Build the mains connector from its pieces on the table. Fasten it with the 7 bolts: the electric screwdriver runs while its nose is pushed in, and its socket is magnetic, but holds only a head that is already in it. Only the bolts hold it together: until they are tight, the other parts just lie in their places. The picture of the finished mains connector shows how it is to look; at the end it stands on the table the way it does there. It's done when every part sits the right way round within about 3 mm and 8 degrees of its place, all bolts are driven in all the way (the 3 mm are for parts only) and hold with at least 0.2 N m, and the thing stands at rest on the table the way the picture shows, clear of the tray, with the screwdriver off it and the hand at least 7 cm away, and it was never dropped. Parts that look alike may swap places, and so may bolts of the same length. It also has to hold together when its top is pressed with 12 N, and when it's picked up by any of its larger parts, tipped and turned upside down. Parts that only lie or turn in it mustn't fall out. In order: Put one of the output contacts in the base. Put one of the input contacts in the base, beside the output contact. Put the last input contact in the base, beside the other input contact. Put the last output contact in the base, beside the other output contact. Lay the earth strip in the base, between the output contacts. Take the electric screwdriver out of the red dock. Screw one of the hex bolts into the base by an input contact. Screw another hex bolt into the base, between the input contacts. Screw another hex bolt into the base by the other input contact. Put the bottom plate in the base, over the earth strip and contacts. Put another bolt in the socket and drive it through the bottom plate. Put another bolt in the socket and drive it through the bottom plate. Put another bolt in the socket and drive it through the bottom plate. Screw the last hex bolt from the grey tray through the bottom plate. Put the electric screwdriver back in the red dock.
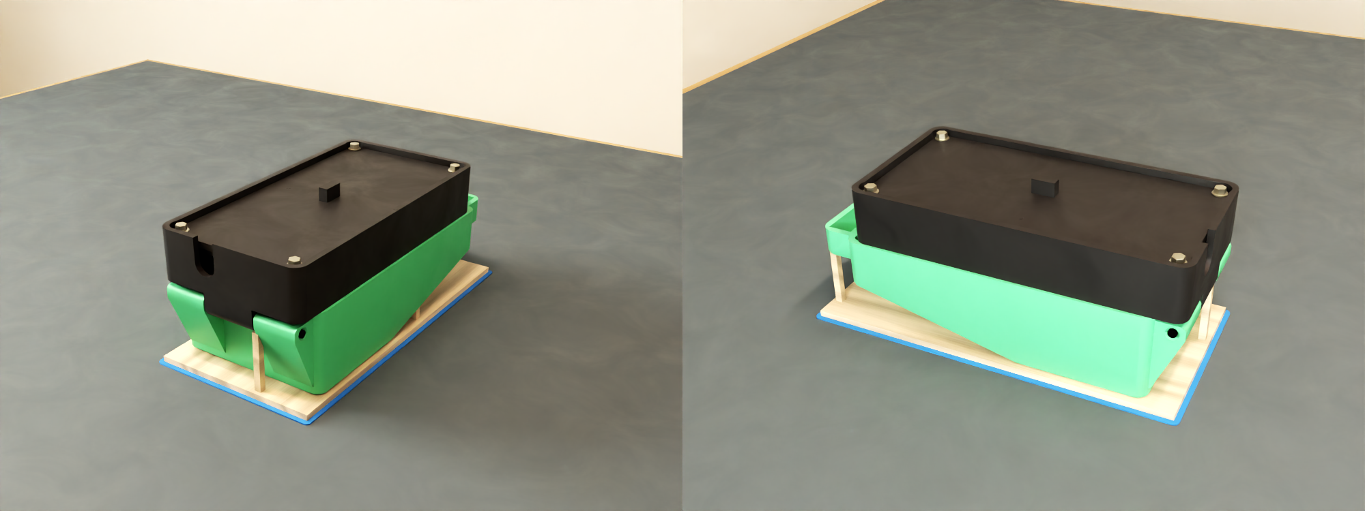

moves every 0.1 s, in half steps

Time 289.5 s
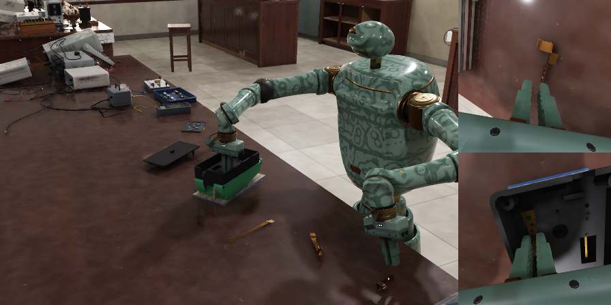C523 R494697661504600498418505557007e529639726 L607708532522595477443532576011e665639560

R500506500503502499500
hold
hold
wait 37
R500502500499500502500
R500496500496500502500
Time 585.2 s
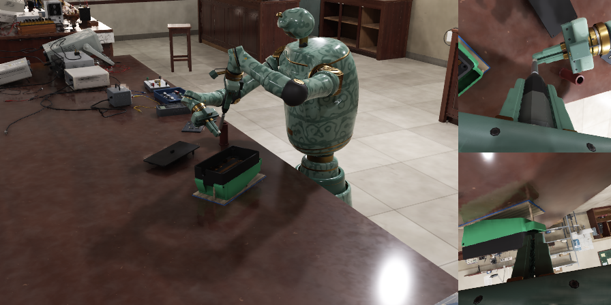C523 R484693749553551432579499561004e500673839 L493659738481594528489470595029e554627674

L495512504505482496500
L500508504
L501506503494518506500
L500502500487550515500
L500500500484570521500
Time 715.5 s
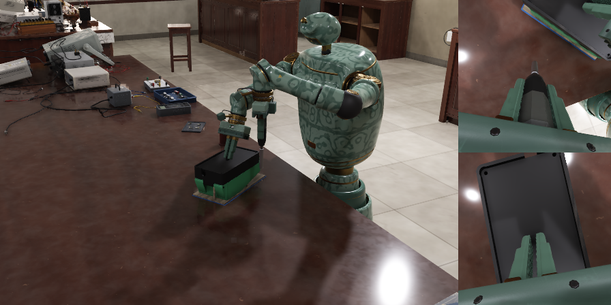C523 R494688678480590462418505557007e514658768 L525659650503600500526499597029e592625633

R502498501 L502454501
R500500500500500500514 L502454501
L502470501
R502500501 L502486501
hold
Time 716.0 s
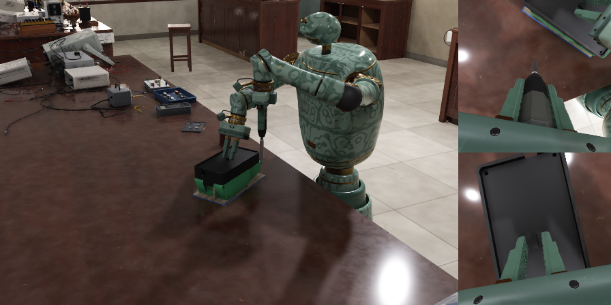C523 R494688678480590462418505557021e514658768 L525652650503600500526499597029e591619634

hold
L502496501
R501496503
R503488506
R507476508
R510464515
R511460518
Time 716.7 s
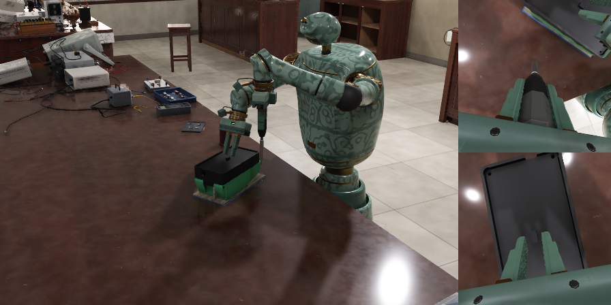C523 R495684680480590462418505557021e513657769 L525652650503600500526499597029e591619634

R508466514
R505478507
R505490503
hold
hold
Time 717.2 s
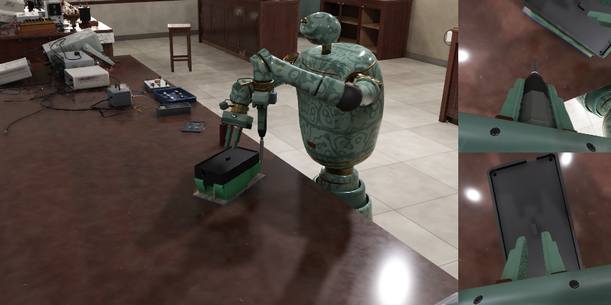C523 R496679682480590462418505557021e511655770 L525652650503600500526499597029e591619634

hold
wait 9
B500500494
B500500480
B500500464
R498498503500500500500 L498496503 B500500450
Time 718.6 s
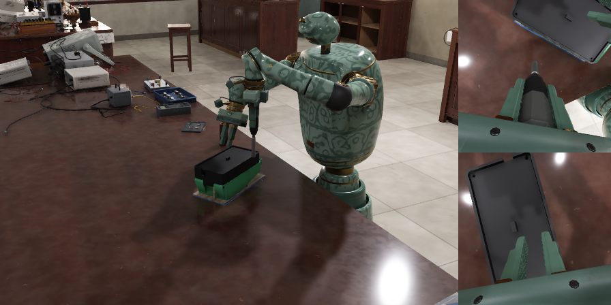C523 R490679691477591464422505563021e512655776 L516652658503600500533499594029e584619636

B500500440
B500499435
B500499434
B500500440
B500500450
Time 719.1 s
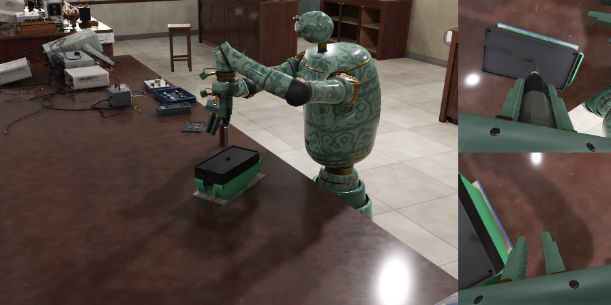C523 R475679724469591470439505579021e516655801 L493652685503600499554499584029e554619649

B500500466
B500500484
hold
hold
hold
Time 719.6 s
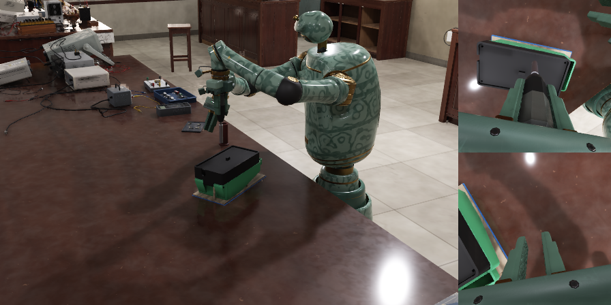C523 R473679730468591472442505582021e518655808 L490652691503600499558499582029e546619653

hold
hold
hold
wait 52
R500500509500502500500
R498502524499506497500
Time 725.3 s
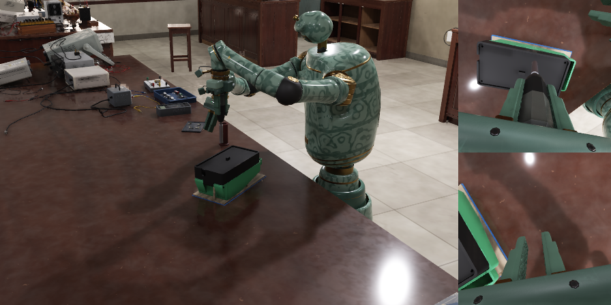C523 R473679731468591472443505582021e518655808 L490652691503600499558499582029e546619653

R496508548498512492500
R492514571497520489500
R486516589496526486500
R486518598497528485500
R485520602497530485500
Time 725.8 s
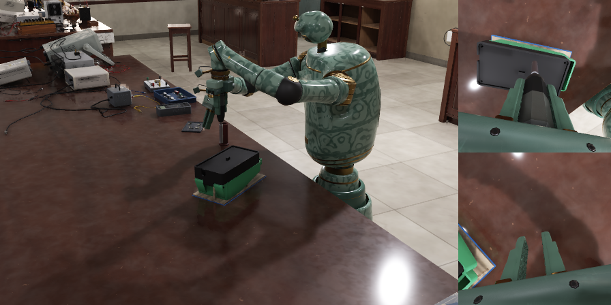C523 R470684753473593476463513592021e517659823 L490652691503600499558499582029e546619653

R484518604497530485500
R486518605497530485500
R488520606499530486500
R488520606499530486500
R486518605499530486500e515504562
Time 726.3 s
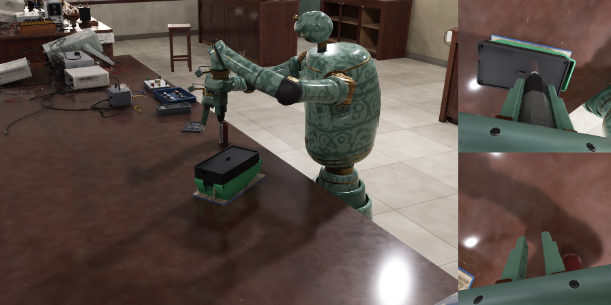C523 R465689782479596480492519598021e519661844 L490652691503600499558499582029e546619653

R488516601501530487493
R487518603501532487500
R486518605502532488500
R487518603502530488500
R489518604501530489500
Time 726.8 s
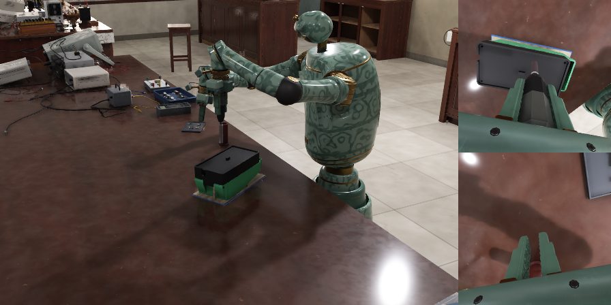C523 R462694808486598486520517596014e524660859 L490652691503600499558499582029e546619653

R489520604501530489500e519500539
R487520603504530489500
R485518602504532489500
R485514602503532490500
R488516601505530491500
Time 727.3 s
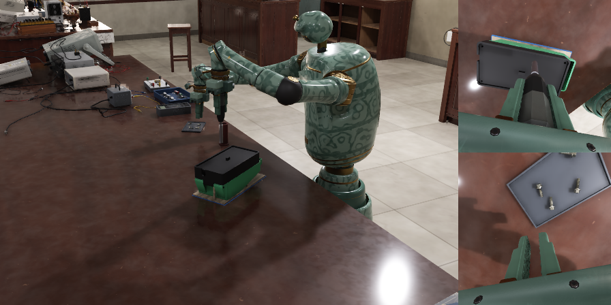C523 R458700839493599491552511585014e528658867 L490652691503600499558499582029e546619653

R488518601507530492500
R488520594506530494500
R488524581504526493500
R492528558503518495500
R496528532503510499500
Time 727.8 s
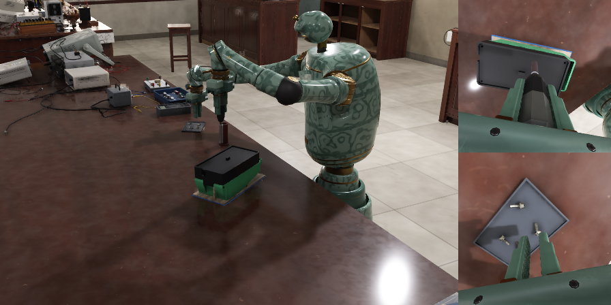C523 R455707860499600496570504571014e527657868 L490652691503600499558499582029e546619653

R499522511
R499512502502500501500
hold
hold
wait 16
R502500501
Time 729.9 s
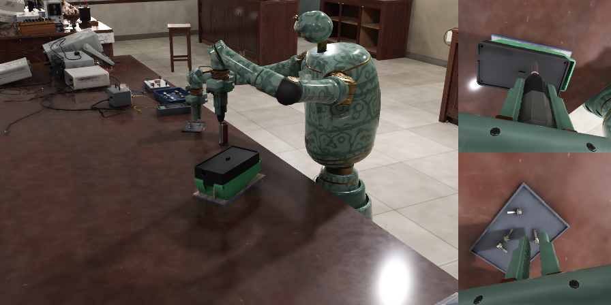C523 R455710861498600497570504571014e527658867 L490652691503600499558499582029e546619653

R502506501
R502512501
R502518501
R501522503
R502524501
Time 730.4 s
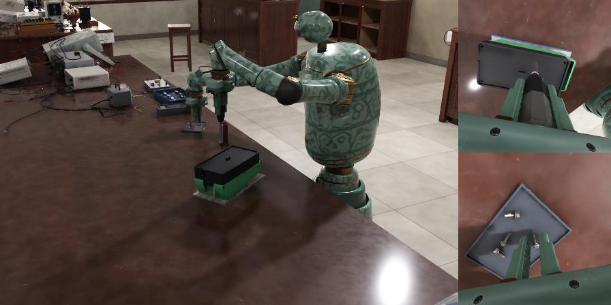C523 R455714861498600497570504571014e527659866 L490652691503600499558499582029e546619653

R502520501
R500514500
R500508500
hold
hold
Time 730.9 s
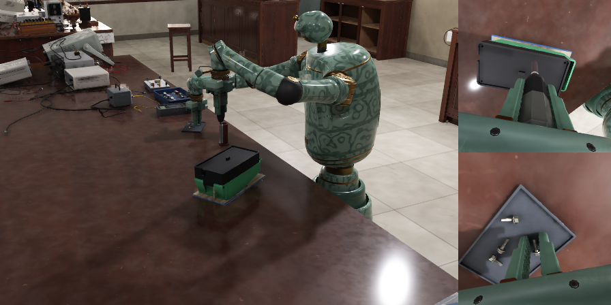C523 R455717861498600497570504571014e527661865 L490652691503600499558499582029e546619653

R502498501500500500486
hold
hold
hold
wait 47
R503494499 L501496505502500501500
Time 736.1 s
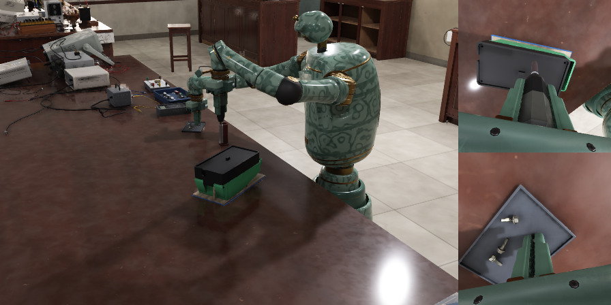C523 R455717861498600497570504571004e527661865 L490652691503600499558499582029e546619653

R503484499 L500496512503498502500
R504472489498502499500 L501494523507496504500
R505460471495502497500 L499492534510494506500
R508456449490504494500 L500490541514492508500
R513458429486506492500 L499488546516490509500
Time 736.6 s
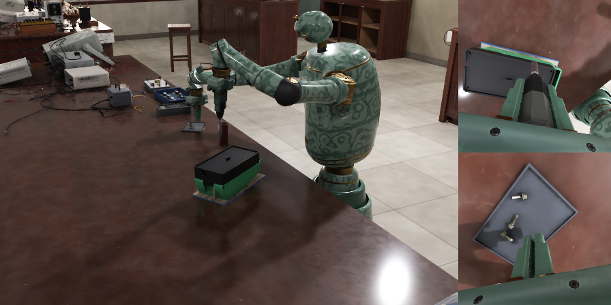C523 R456708853501600491572505569004e527658866 L489650699498600508553494584029e546620654

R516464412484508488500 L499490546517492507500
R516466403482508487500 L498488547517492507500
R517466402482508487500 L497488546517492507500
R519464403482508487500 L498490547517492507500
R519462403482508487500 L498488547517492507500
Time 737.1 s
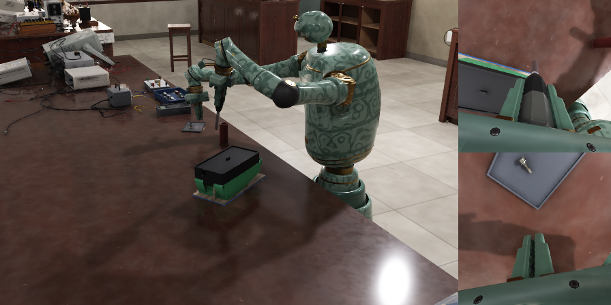C523 R460700828510597476578507562004e523656860 L488648712490597523547485587029e544622655

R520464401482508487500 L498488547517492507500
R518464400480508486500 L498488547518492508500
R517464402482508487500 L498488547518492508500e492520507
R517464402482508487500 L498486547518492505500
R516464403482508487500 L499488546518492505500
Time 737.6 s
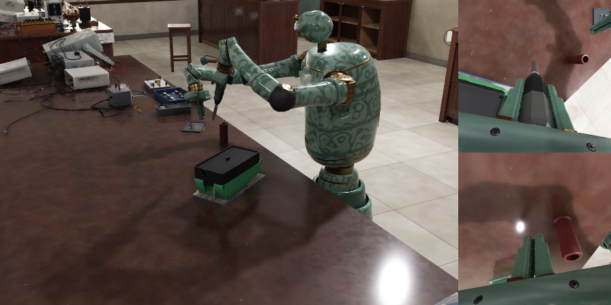C523 R465691802519590460583507555004e519654852 L486645725482591536542474587029e542626657

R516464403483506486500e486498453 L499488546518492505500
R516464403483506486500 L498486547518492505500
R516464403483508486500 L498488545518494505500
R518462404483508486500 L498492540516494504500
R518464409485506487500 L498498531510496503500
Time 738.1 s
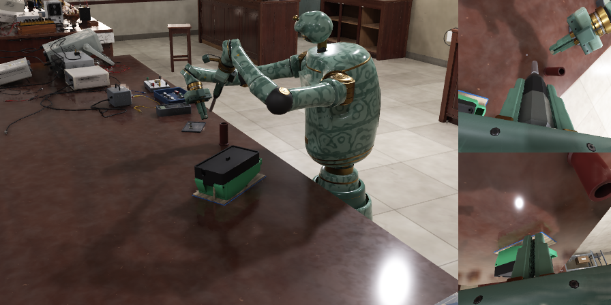C523 R469683778527580447587503549004e515652838 L485643737476584548538463585029e540629659

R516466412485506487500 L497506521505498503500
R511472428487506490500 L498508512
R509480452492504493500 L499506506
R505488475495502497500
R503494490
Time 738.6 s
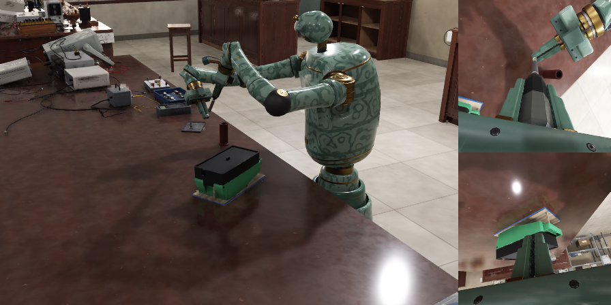C523 R472677761532572438589500546004e514650829 L484645740474583549537462584029e539631660

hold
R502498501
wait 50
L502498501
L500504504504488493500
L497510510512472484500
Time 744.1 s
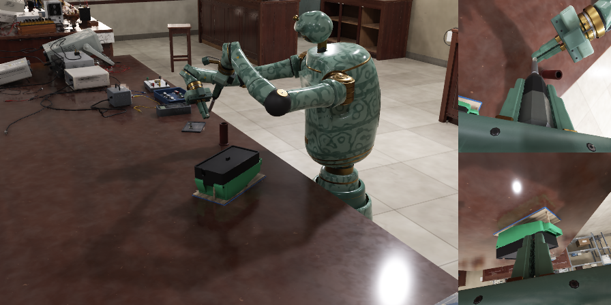C523 R472677761532572438589500546004e514650829 L484645740474583549536461585029e539631660

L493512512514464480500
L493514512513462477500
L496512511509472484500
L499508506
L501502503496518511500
